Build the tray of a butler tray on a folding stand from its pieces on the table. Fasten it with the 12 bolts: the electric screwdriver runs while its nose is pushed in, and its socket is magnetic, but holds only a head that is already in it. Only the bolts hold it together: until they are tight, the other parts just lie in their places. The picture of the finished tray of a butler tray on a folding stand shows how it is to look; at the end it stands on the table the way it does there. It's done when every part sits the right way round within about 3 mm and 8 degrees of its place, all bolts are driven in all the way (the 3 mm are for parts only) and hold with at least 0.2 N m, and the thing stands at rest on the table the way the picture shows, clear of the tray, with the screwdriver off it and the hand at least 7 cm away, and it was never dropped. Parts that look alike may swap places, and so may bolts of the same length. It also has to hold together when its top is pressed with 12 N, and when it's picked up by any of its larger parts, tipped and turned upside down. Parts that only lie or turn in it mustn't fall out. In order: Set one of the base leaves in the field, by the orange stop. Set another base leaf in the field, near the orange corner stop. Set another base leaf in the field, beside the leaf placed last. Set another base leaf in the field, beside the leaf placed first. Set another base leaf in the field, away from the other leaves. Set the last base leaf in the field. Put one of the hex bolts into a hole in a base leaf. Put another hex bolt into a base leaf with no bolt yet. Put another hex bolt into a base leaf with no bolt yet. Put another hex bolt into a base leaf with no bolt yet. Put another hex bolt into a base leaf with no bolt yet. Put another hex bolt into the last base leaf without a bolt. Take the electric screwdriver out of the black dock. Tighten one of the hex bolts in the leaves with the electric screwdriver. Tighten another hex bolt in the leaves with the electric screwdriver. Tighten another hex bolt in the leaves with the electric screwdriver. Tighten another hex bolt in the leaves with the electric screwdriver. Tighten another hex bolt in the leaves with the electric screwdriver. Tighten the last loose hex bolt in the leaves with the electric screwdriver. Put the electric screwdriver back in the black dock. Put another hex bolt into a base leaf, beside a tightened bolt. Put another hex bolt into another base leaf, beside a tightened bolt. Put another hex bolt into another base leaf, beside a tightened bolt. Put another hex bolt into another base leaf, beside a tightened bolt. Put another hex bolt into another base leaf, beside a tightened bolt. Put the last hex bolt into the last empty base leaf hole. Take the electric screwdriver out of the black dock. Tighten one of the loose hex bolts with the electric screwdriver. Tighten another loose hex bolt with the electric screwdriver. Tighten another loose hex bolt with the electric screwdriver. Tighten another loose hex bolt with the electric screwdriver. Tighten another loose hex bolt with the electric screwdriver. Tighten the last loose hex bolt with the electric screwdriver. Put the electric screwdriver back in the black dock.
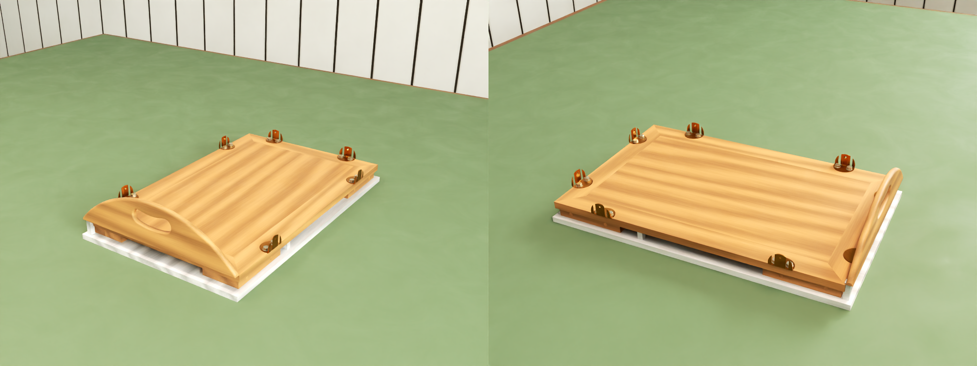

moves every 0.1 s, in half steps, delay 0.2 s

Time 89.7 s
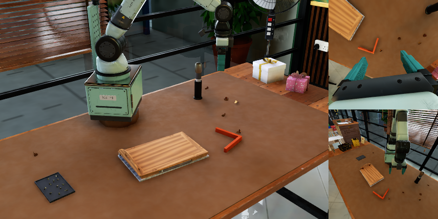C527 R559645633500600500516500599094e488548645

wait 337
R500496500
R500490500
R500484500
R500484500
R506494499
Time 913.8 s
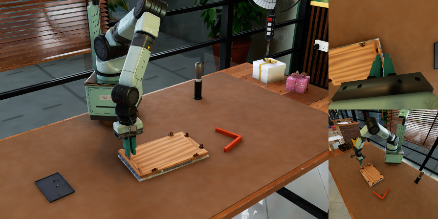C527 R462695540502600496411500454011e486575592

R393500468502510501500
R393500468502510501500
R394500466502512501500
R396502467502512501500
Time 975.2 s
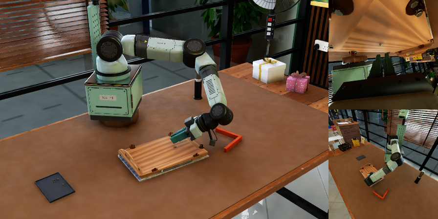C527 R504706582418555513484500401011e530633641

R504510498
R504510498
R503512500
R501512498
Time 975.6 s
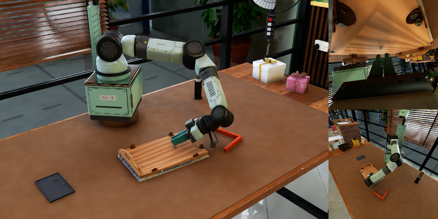C527 R505708582418555513484500401011e530634640

R501510498
R500508500
R502506501
R502506501
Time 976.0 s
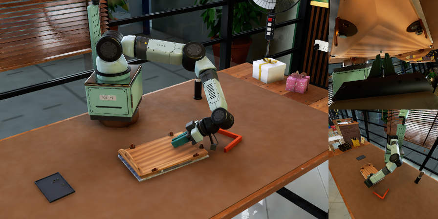C527 R505710581418555513484500401011e530636639

hold
R499502502
hold
hold
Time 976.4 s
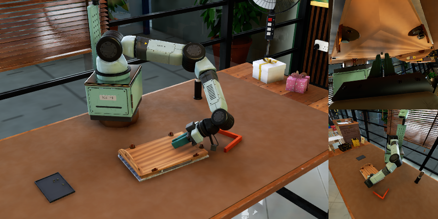C527 R506711582418555513484500401011e530636639

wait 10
R501504498
R503506500
hold
hold
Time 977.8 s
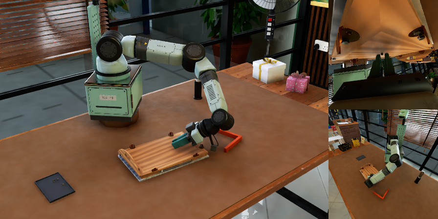C527 R506711582418555513484500401011e530637639

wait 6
R498500499
hold
hold
hold
hold
hold
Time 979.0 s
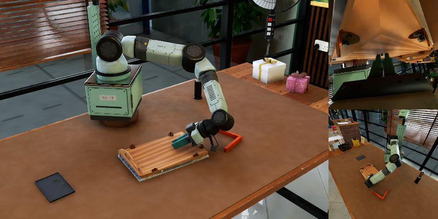C527 R506712582418555513484500401011e529637639

hold
hold
R500498500499500502495
hold
R500500500
R500500500500500500497
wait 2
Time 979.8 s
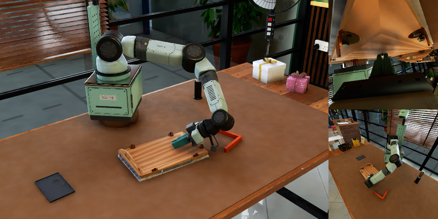C527 R506711582417555513484499401006e529637639

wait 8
R500498500
R500492500
R500486500
R500480500501498498500
R508480499500496493500
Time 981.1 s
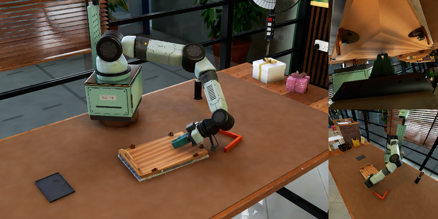C527 R506710582417555513484499401006e530636640

R517484497498492486500
R522492496498488479500
R528498495497484473500
R530500497498482469500
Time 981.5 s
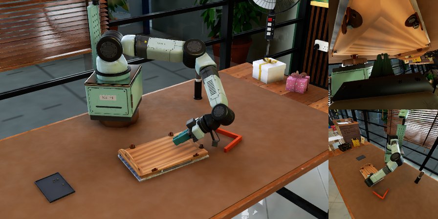C527 R507707581420559510487500401006e530632642

R527500497499480467500
R522500496500480466500
R521500495502480467500
R522500496503480465500
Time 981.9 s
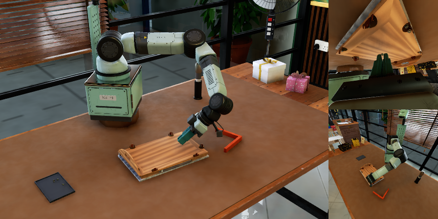C527 R513707580433575500500500400006e531622648

R521500498503480465500
R520500497506480465500
R520500497506480467500
R521500495507480466500
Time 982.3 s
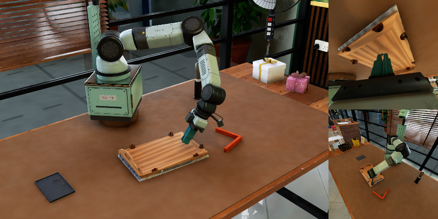C527 R517707580455589493514500401006e530609649

R522500496509480467500
R522498496512482467500
R524500497512482467500
R525500496512480467500e464454433
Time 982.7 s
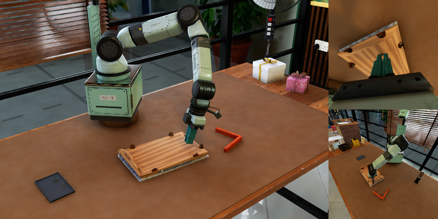C527 R521707579478597493528500404006e525595642

R527502497513480468500
R528502495513482472500
R528502495511486478500
R524508497509490484500
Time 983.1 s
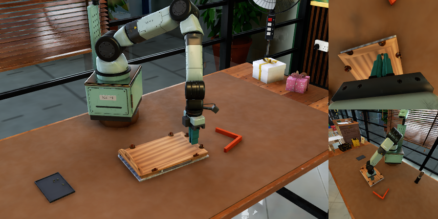C527 R527707578502600501541500409006e518585629

R518514498505494489500
R509516501503496495500
R503516502
hold
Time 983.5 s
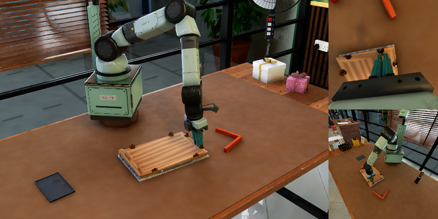C527 R532709578514599507548500412006e515584620

hold
hold
hold
hold
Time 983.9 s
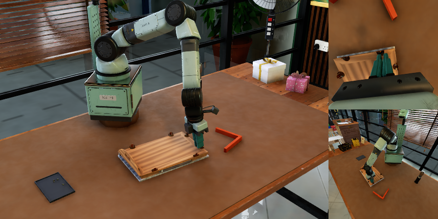C527 R532711578515599508549500413006e515586618

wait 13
R500502500
R502506501
R504508501498500499500
R504508501498498499500
R502506501500498497500
R502506501500498497500
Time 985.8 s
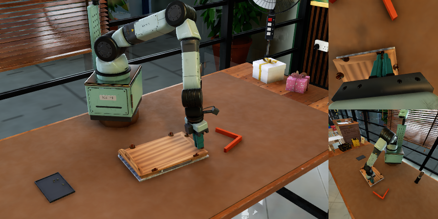C527 R532712578515599508549500413006e515586618

hold
hold
hold
hold
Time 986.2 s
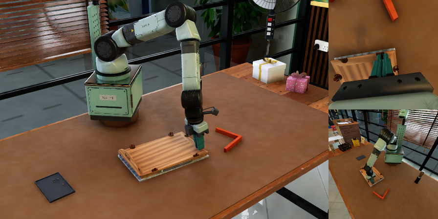C527 R533713578516598508550499413006e515587617

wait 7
R500502500
R500504500
R500504500
R500504500
R500504500
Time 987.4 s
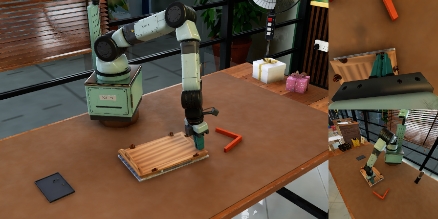C527 R533713578516598508550499413006e515587617

R502504501
R502504501
hold
hold
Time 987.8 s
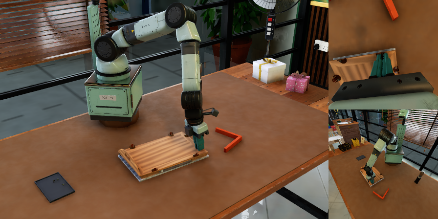C527 R533714578516598508550499413006e515588617

R502504501
hold
hold
hold
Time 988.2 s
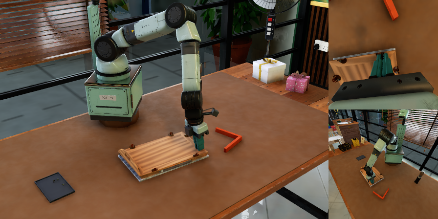C527 R533714578516598508550499413006e515588617

hold
hold
hold
hold
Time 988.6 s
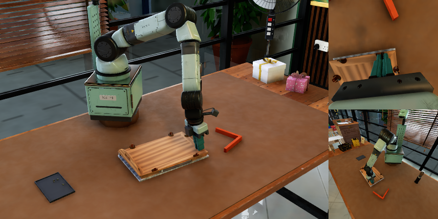C527 R533714578516598508550499413006e515588617

Re487492481
hold
R502504501500500500503
hold
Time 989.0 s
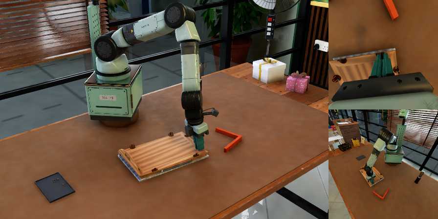C527 R533714578516598508550499413006e514587616

hold
hold
hold
hold
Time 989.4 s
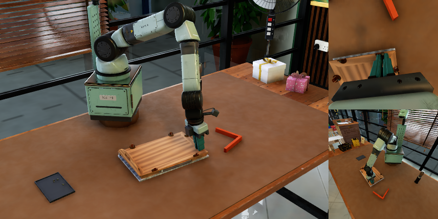C527 R533714578515599507550499413009e514587615

hold
hold
hold
hold
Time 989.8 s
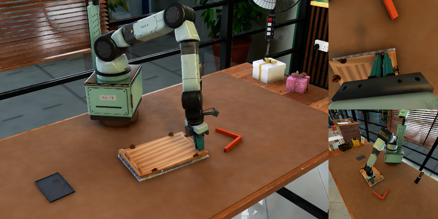C527 R533714578515599507550499413009e514587615

hold
hold
hold
hold
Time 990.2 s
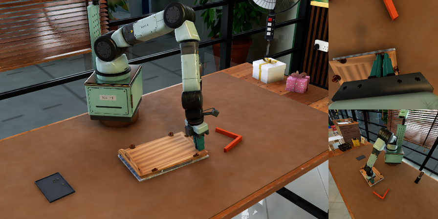C527 R533714578515599507550499413009e514587615

hold
hold
hold
hold
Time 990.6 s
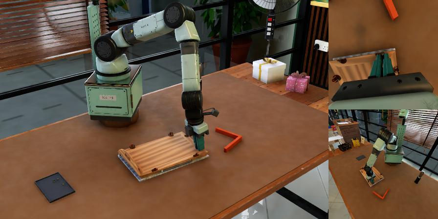C527 R533714578515599507550499413009e514587615

hold
hold
hold
hold
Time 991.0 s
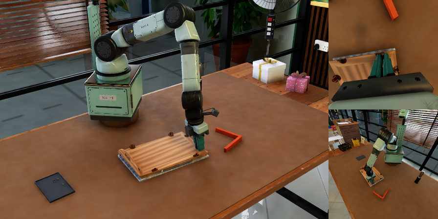C527 R533714578515599507550499413009e514587615

hold
hold
hold
R502502501
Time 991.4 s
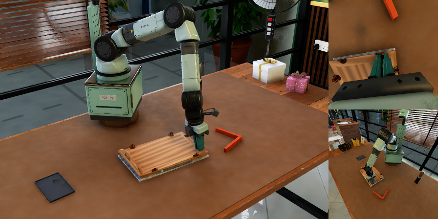C527 R533714578515599507550499413009e514587615

R502498501498498503500
R500494503497498508500
R499492502495500511500
R498492499495500511500
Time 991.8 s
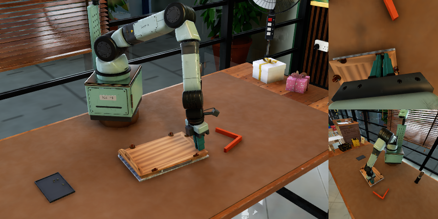C527 R533714578514599506551499414009e514587616

R500494500495500511500
R500496500496500509500
hold
hold
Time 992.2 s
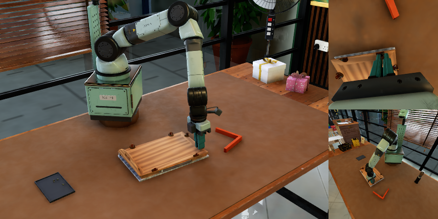C527 R533712578506600503551499414009e517588622

hold
R500500500500500500497
hold
R500502500500500500497
hold
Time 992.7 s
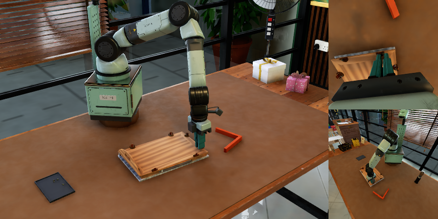C527 R533712578505600502551500414003e518588624

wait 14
R500502500
R500504500
R500504500
R500504500
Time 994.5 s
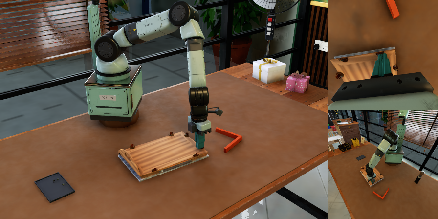C527 R533713578505600502551500414000e518589624

R500504500
hold
hold
hold
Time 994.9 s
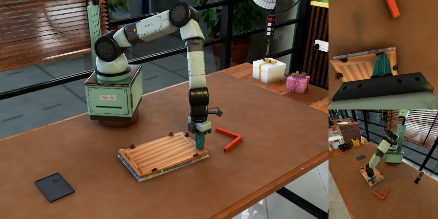C527 R533713578505600502551500414001e518589624

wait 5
Re494498488
hold
hold
hold
R498504499
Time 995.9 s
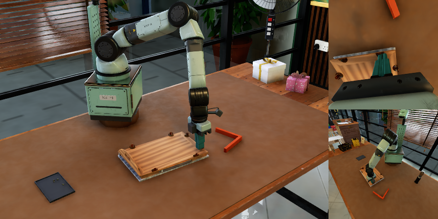C527 R533713578505600503551500414001e517588622

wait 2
R497502498
R496504499
R496504499
hold
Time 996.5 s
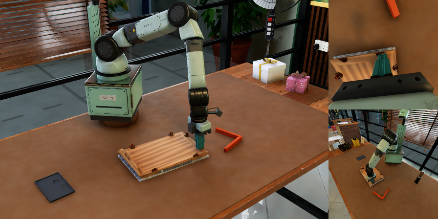C527 R533713578505600503551500414000e517588622

hold
R497502500
R496504499
hold
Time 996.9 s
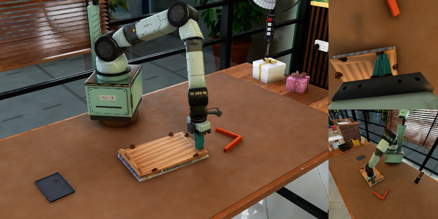C527 R532713578505600503551500414000e517588622

R498502499
hold
hold
hold
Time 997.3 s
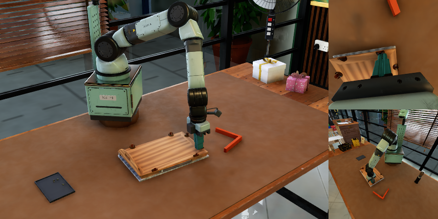C527 R532713578505600503551500414000e517588622

Re496498492
hold
hold
R500500500
R500498500
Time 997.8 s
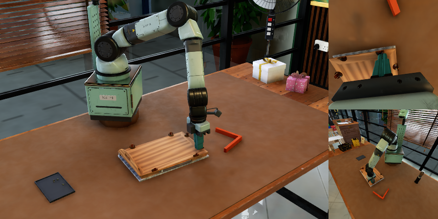C527 R532713578505600502551500414000e516587621

R500496500
R500494500
hold
R498496499
R497498498
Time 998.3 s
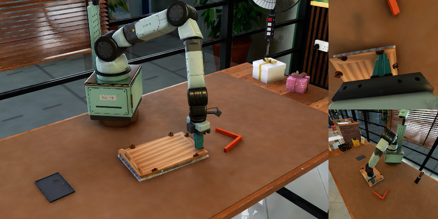C527 R532713578505600502551500414000e516587621

R496500495
hold
R498500499
hold
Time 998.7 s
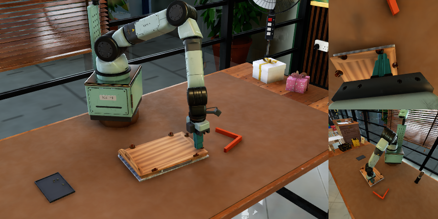C527 R531712577505600502551500414000e516587620

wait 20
R500496500
R500492500
R500486500
R497480500
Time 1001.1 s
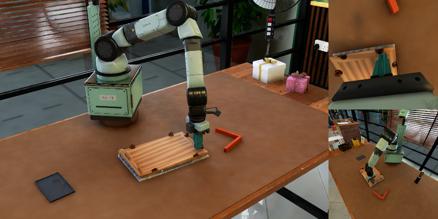C527 R531712577505600502551500414000e516586621

R488472496
R473466490500502500500
R451456482500506500500
R430450477502508501511
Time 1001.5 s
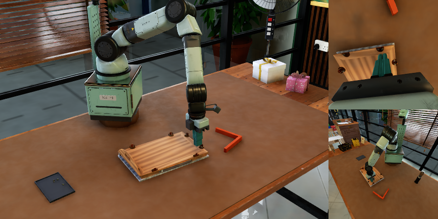C527 R530708577505600502551500414000e515583622

R415452471502512501500
R408462467500516500500
R406474467499520502500
R402484465500524503500
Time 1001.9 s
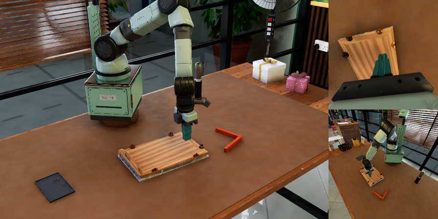C527 R514697571505600502544500410010e505572617

R401494466500528503500
R400500468499530502500
R398500467499534502500
R402500469500534503500
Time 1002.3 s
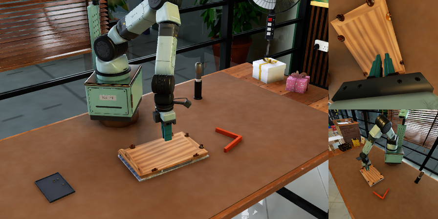C527 R497694565504600502530500405012e499569611

R397502468500536503500
R397502468499536502500
R399502470499536502500
R397502468500536503500
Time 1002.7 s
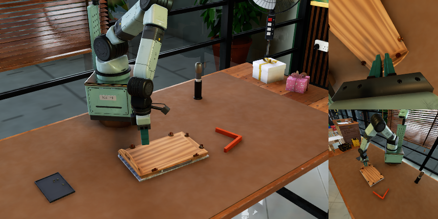C527 R472694557503600500502500400012e488569599

R397502466502536501500
R397500466502536501500e464524454
R400500468500534503500
R400498468499534502500
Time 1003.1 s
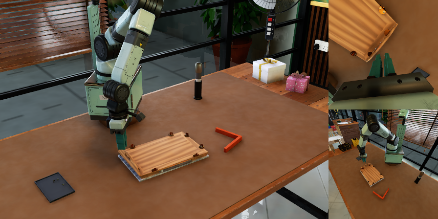C527 R454695551502600500479500402012e482572592

R400500468499532502500
R396504467500530503500
R396514467502526501500
R398526467500524500500
